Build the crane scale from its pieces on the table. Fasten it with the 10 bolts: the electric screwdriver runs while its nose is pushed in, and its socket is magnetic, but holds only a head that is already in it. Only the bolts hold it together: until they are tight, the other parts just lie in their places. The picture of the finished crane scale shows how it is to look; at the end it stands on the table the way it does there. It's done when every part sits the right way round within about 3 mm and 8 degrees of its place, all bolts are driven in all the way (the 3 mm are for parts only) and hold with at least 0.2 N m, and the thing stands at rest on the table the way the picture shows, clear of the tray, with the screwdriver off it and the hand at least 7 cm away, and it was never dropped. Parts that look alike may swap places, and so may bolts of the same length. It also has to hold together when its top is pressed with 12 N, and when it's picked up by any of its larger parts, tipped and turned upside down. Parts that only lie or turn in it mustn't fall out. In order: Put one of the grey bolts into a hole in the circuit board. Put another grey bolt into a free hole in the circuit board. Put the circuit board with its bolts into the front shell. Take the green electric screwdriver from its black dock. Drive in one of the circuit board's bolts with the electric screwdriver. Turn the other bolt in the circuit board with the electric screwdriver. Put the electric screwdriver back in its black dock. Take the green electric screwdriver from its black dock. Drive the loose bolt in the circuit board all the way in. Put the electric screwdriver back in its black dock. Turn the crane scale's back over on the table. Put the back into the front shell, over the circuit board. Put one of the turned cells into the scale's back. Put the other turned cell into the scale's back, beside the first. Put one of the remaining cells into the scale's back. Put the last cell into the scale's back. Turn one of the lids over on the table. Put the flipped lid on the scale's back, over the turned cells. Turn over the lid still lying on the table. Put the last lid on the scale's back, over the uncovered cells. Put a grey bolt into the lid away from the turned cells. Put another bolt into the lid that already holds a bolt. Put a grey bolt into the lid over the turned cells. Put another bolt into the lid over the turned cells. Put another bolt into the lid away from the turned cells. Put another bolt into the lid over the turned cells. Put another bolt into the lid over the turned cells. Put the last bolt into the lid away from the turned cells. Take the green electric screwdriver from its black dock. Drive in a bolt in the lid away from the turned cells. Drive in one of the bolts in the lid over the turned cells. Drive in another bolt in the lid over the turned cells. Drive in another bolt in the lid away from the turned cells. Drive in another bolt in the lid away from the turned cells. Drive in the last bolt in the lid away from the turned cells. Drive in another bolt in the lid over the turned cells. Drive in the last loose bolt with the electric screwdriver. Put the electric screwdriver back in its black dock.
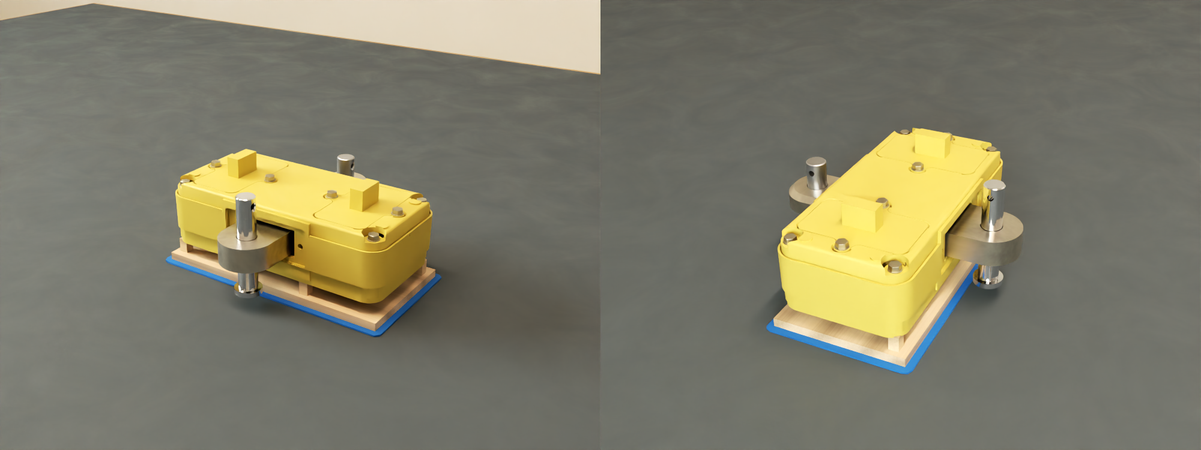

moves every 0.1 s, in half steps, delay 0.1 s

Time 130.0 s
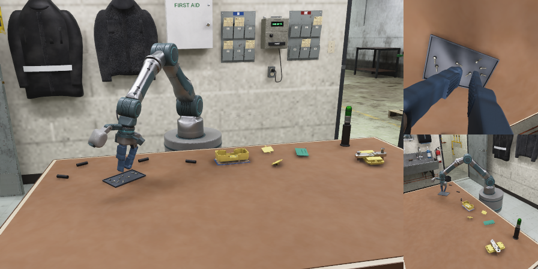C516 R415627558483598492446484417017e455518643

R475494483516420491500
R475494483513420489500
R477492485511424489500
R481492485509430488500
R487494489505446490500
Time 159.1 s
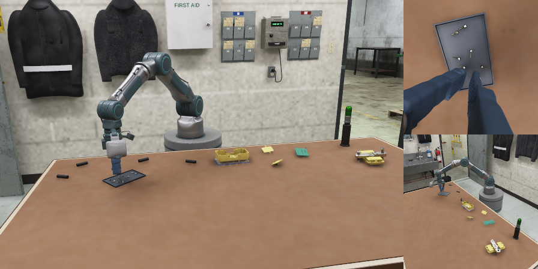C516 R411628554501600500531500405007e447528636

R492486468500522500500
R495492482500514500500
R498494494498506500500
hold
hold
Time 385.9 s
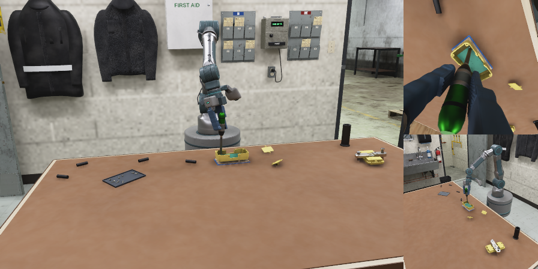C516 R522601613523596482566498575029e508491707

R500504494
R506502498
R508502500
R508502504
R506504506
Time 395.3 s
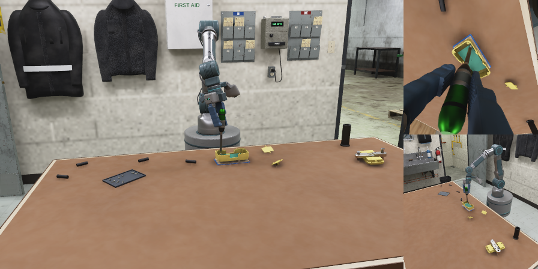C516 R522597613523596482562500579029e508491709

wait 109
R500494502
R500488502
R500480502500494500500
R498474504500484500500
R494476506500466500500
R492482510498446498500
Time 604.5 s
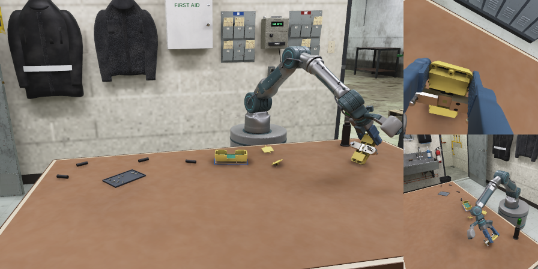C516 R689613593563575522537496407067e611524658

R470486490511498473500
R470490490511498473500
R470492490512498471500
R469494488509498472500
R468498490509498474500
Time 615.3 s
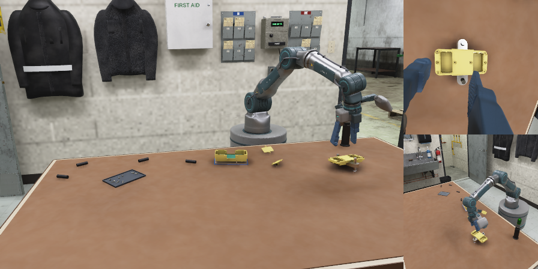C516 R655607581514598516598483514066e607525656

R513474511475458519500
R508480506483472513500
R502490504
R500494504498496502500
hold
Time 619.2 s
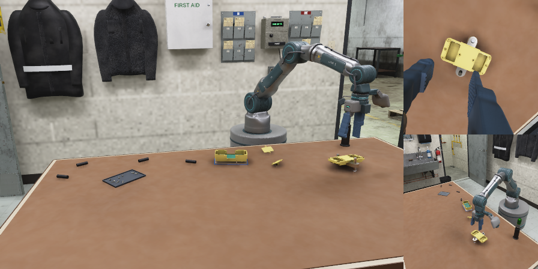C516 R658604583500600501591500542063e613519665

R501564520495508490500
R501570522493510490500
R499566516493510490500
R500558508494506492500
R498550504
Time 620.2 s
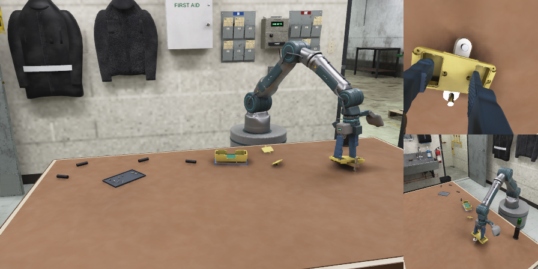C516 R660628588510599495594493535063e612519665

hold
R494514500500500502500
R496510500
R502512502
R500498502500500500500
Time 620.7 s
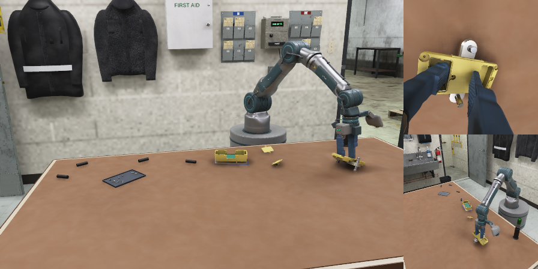C516 R658628587509599494594493534040e612519664

hold
hold
hold
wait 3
R504506504
R506512504502500500500
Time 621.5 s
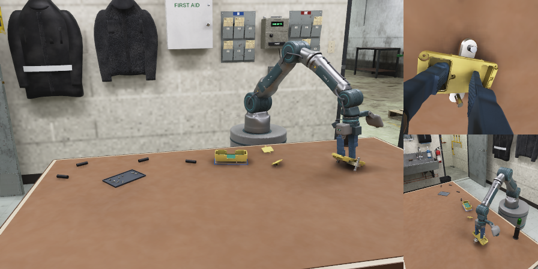C516 R659628587509599494594493534040e612518665

R506512504
R506512504502500498500
R504512504
R504508504
hold
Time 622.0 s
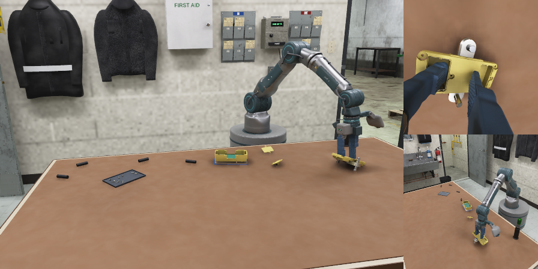C516 R659628587508599494594495534042e613519664

R504512504502500496522
hold
hold
hold
hold
R498496502500500500500
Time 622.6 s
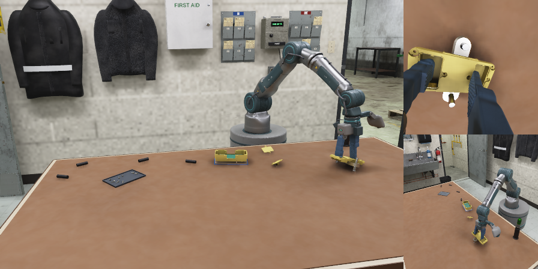C516 R660629587508599494594494534062e613519664

hold
hold
R496496502500500498503
R496498502500500500503
R496498502500500500503
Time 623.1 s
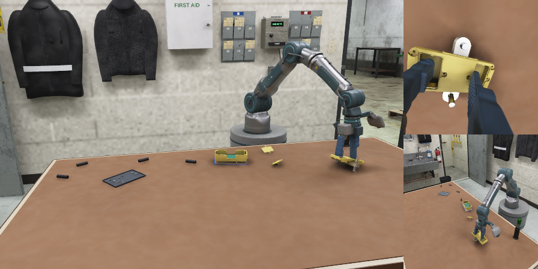C516 R660629587509599494594494534064e613519665

R500496502498500500496
hold
hold
hold
hold
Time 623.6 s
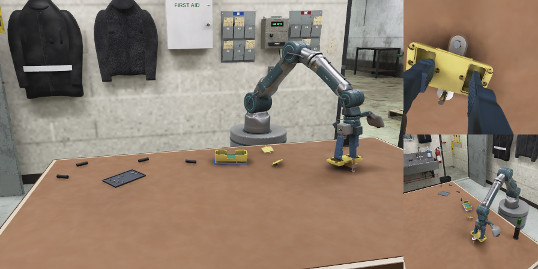C516 R659629587508599494594494534063e613519665

hold
hold
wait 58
R500498502502500498504
hold
R498500502
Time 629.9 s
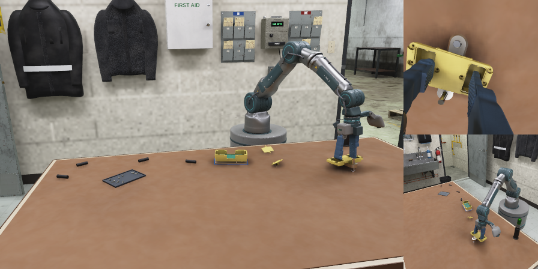C516 R660628587508599494594494533063e613519665

R496498500
R496494500500500500497
R496494502
R496494502
R496496502
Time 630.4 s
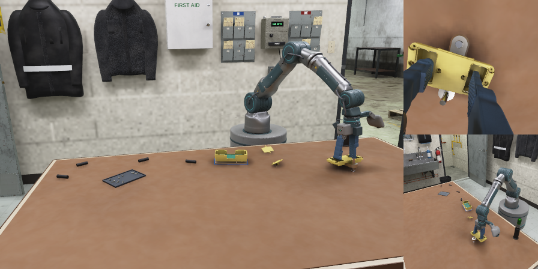C516 R659629587508599494594494533064e613519664

hold
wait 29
R496498502
hold
R496500502500502498500
hold
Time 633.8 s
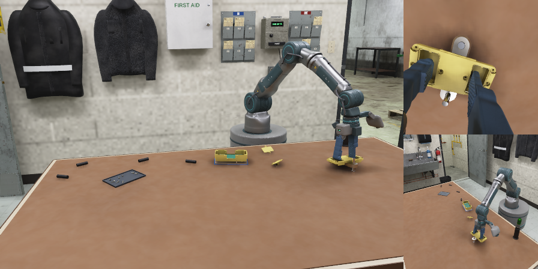C516 R658629587509599494594494533064e612519664

R496500504
R498500504
R498502502
hold
R500500500
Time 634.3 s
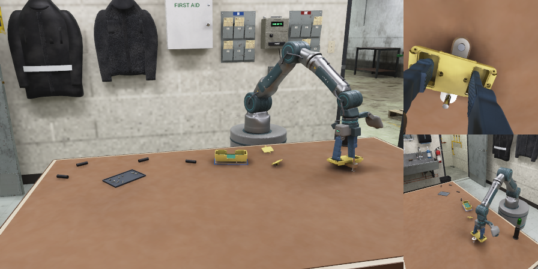C516 R658630587509599495594493533064e612519664

R500498502500500500500
R500498502
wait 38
R498498502
R496498502
R496500502
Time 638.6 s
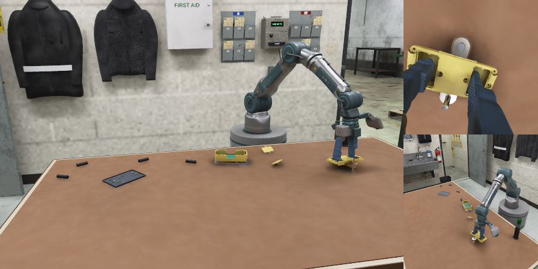C516 R658630587509599495594493533064e612519664

hold
R500498500
R500496502
hold
hold
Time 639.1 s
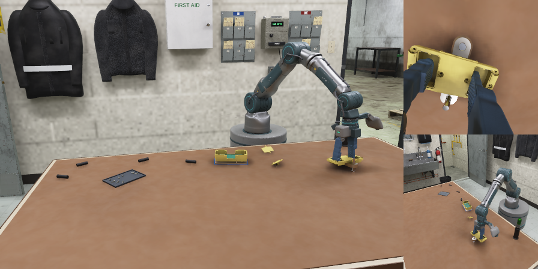C516 R658631587509599495594493533064e612519664

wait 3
R498498502500500500494
hold
hold
R500496502500500500504
R500496502500500500504
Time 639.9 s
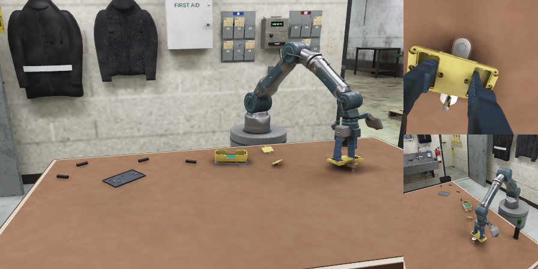C516 R658630587509599495594493533057e612519664

hold
R500496502500500500504
hold
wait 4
R500496502500500500490
hold
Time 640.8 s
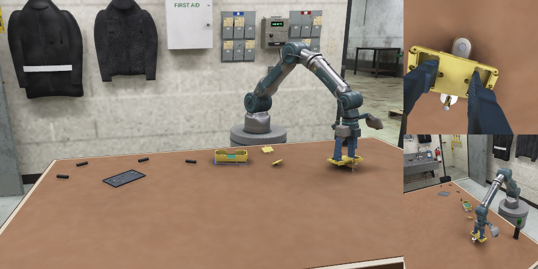C516 R658630587509599495594493532056e612520664

hold
R500496502500498498500
hold
hold
R498498502
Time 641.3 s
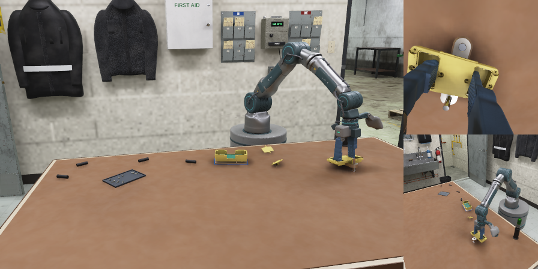C516 R658630587509599495594493533056e612520663

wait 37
R500496502
hold
R500494502
R500490502
R500488502
R500486500
R500486500
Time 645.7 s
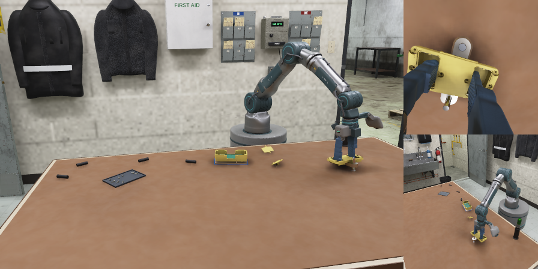C516 R658630587510599496594492533056e612519664

R500486502498500502500
hold
R498492504
hold
hold
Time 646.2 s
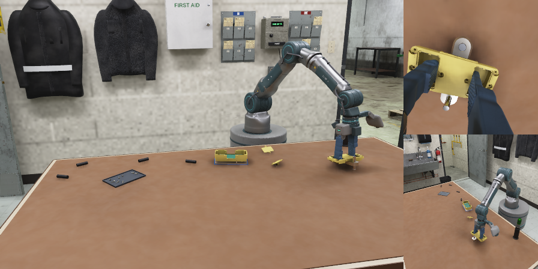C516 R658629587509599495594493533056e612519664

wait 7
R500492502
R500488504
R500482504
R500476504
R500470500
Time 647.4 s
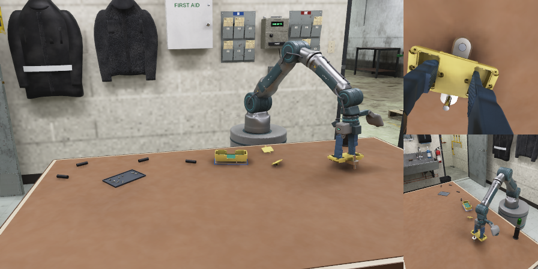C516 R658627587509599495594493533056e612518665

R498468500
R496468502
R498468502
R500474502
R500482502
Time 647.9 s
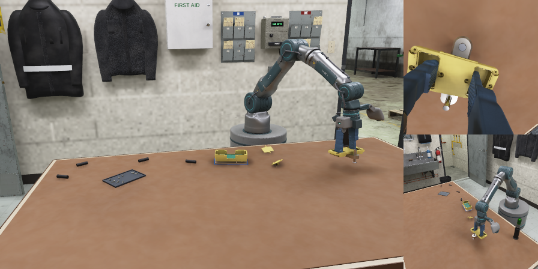C516 R658620587509599495594493533056e611516667

hold
R498492502
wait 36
R496494502
R488492503
R476492505500502500500
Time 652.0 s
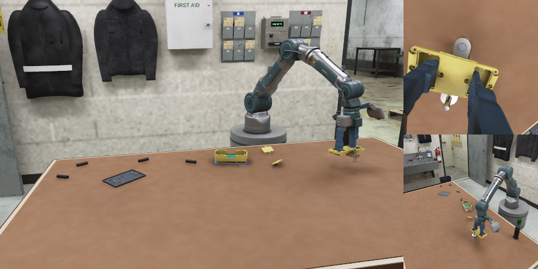C516 R658619587509599495594493533056e610516667

R458490508500504502500
R441488509500506502500
R427486510500506502500
R421486512502508502500
R419486514502508502500
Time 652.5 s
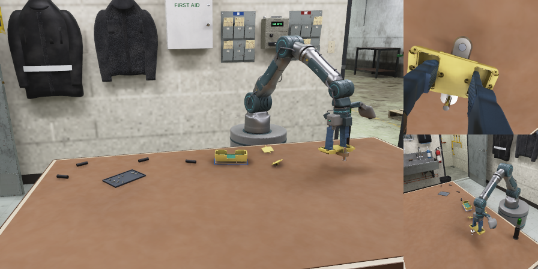C516 R646618588509599495595493529056e604512670

R421488514502506502500
R423492514500506502500
R423494516502508504500
R423494516502508504500
R425492514500506502500
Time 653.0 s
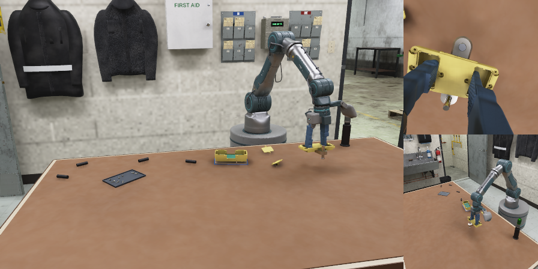C516 R626617591508600496597493523056e595506674

R425490512500506502500
R423488510502506502500
R423488512502508502500
R423490516502508502500
R423490518500508504500
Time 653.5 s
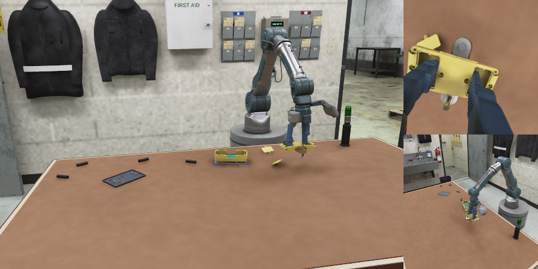C516 R606616594508600497598493517056e587503677

R423492516502506502500
R423490512502506502500
R425488510502506502500
R425488510500508502500
R425490512500508502500
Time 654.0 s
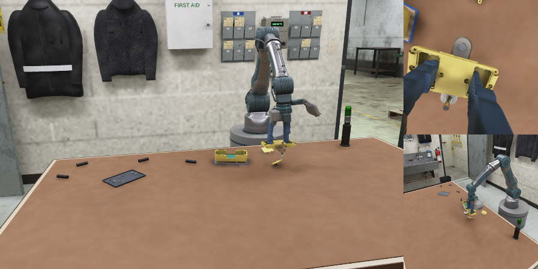C516 R586615597507600498599493511056e579501680

R423492514502506502500
R423492514502506502500
R423490514502508500500
R425488512502508500500
R425488512500506502500
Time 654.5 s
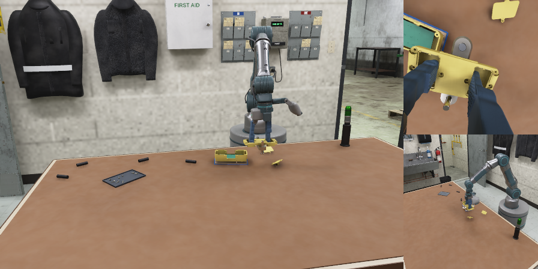C516 R567614600507600499600493504056e572500682

R425490512500506502500
R427490514502508502500
R429490512502508502500
R435494513502506502500
R441502515500504502500
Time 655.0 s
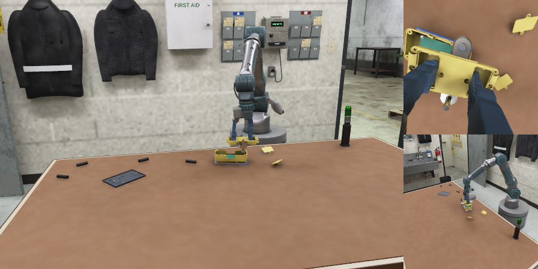C516 R548612602507600500600493497056e565500683

R459512512500504502500
R476520509
R490518503
R494512504
R498504502
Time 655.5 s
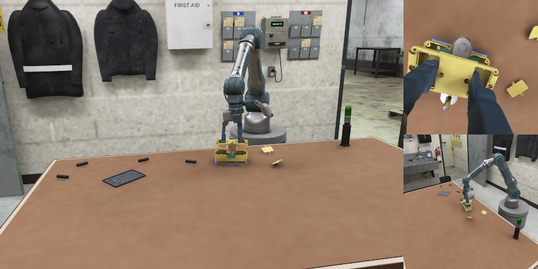C516 R538616604507600500600493495056e561502681

R500498502
hold
hold
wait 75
R500498502
R498500504
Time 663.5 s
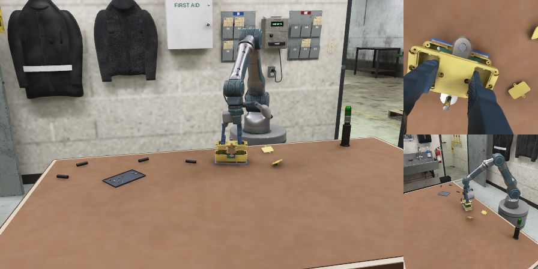C516 R538618605507600500600493495056e561502681

R498506506
R498508506502500500500
R498510504
R498510502
R498510502
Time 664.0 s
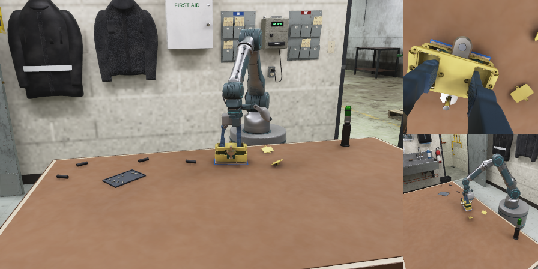C516 R537621605507600501600493495056e560503680

R500506502
R500500502
hold
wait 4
R500498502
R502504502
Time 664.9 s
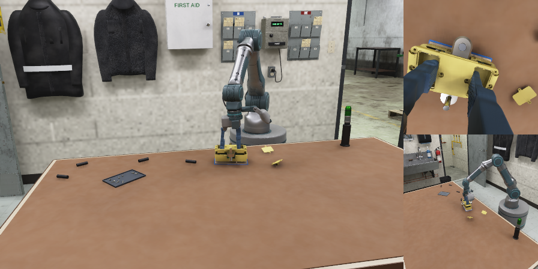C516 R537623605507600501600493495056e559504679

R502508502
R502506502
R502504502
R502504502
R500504502
